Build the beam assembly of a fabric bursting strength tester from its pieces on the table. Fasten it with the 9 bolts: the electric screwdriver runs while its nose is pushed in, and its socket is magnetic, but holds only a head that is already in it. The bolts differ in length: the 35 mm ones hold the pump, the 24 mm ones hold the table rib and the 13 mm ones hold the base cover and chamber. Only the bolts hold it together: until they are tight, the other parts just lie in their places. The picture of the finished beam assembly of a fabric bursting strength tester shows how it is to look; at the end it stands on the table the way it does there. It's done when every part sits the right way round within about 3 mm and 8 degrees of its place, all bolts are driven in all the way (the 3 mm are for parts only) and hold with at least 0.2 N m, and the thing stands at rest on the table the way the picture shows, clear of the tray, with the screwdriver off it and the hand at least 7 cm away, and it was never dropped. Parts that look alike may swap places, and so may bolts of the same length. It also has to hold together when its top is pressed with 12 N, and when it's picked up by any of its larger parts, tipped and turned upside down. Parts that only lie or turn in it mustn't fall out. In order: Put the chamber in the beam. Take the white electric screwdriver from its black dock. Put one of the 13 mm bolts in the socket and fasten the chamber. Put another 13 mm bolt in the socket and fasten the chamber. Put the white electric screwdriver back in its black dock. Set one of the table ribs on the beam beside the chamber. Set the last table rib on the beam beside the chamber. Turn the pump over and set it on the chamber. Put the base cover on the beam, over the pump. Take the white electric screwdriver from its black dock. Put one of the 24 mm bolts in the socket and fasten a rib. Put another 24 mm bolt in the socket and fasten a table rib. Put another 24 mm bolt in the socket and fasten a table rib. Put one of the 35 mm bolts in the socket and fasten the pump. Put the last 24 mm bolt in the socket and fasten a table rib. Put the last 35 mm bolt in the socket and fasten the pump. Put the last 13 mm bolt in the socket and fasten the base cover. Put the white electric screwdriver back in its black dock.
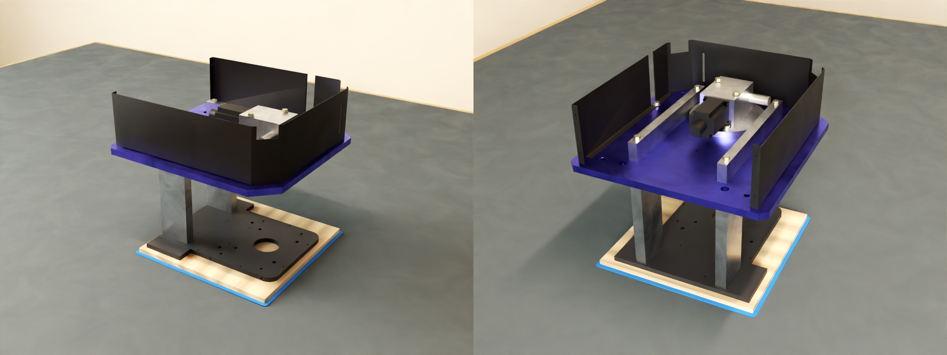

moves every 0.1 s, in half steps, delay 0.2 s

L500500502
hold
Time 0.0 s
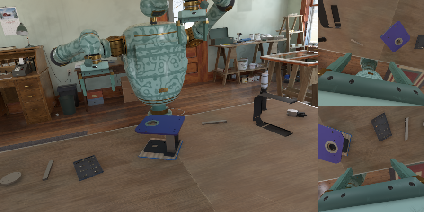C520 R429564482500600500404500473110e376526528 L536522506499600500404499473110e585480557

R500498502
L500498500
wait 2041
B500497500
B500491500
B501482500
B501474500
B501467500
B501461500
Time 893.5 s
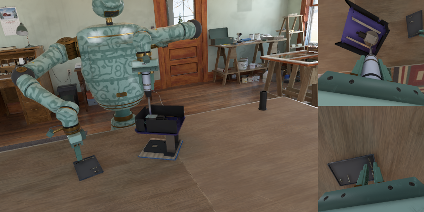C520 R400629458500600500450500587015e346541491 L481566489499600499400499507036e540509534

L500466502
L498448502
L498452502
R500500502 L500462500
L500476500
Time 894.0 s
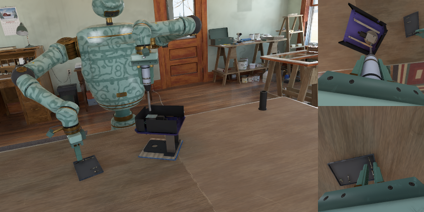C520 R400629458500600500450500587015e346541491 L481558489499600499400499507036e539503534

hold
hold
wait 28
R500500502
R502504502
R506508504
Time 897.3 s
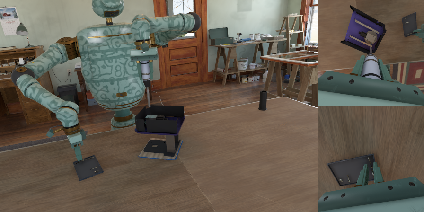C520 R401629458500600500450500587015e346541492 L481555489499600500400499507036e539501535

R506508506498502500500
R504508504
R502506502500500500500
R502504500
R502502500
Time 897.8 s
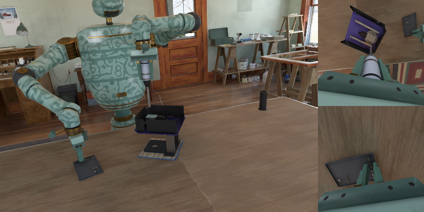C520 R402632459500600500451500587015e347542491 L481555489499600500400499507036e539501535

hold
R500500502
R500500502500500500494
hold
hold
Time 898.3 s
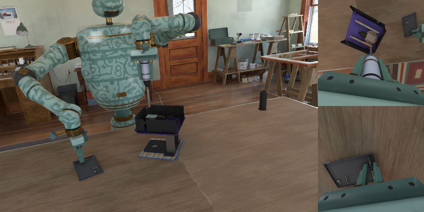C520 R402632459500600500450500587013e347543491 L481555489499600500400499507036e539501535

hold
R500498500
R502498498
hold
R502498496
R502500496
R502500496
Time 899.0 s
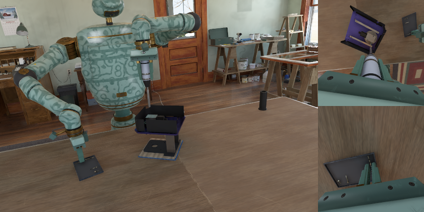C520 R402632458500600500450500587007e348543491 L481555489499600500400499507036e539501535

R502498496500500500503
R502496498
R500494500500500500504
R492492500
R488492498
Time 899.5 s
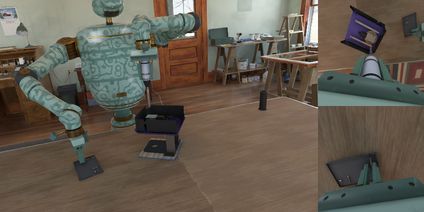C520 R403632457500600500450500587014e349543491 L481555489499600500400499507036e539501535

R492496500
hold
hold
hold
hold
hold
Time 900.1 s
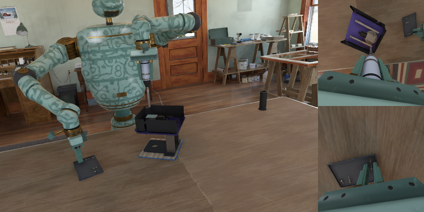C520 R401631457500600500450500587014e348542491 L481555489499600500400499507036e539501535

hold
hold
hold
R498498500
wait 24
R500500502500500500495
R500504502
R500506502
R500506500
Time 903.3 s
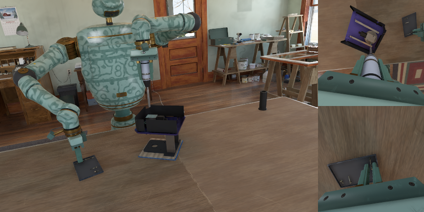C520 R401631457500600500450500587009e348542491 L481555489499600500400499507036e539501535

R498506500
R498506500
R500506500
hold
R500502502
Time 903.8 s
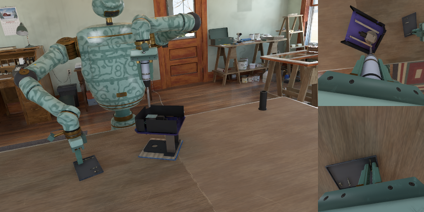C520 R401633457500600500450500587009e348544491 L481555489499600500400499507036e539501535

hold
R498502502500500500503
R498502502500500500503
R500502500500500500503
R500502500500500500495
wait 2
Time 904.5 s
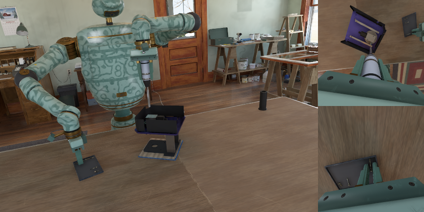C520 R401633457500600500450500587012e348544491 L481555489499600499400499507036e539501535

R502502500
R504502502
R506502504
hold
hold
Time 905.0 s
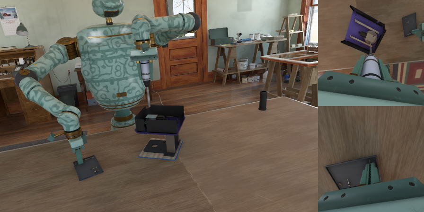C520 R401633457500600500450500587003e348544491 L481555489499600500400499507036e539501535

R502502502500500500495
hold
hold
hold
hold
hold
